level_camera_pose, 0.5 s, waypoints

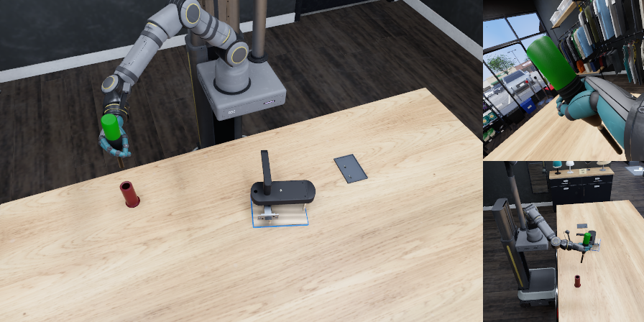R -287 693 571, 69 26 -67, -68 -6 -73, 0, tips 14 42 100, 19 49 102, 4 34 101. Base. Camera 1789, 0 79 62, 100 0 0
R428673393569526433432494427000t500500500i500500500m500500500 B500500500

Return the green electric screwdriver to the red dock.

R410698415576508436436495423000t491509495i499495498m501504503
